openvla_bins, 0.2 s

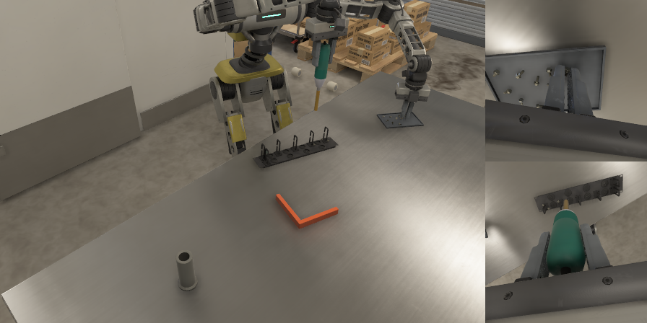R 231 -294 1151, 0 78 62, -92 25 -32, 36. L 634 -185 1545, 0 79 62, 98 11 -14, 6. Base. Camera 1590, 0 -78 -62

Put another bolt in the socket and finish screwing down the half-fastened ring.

128 128 128 128 128 128 60 129 127 130 128 128 128 0 128 128 128
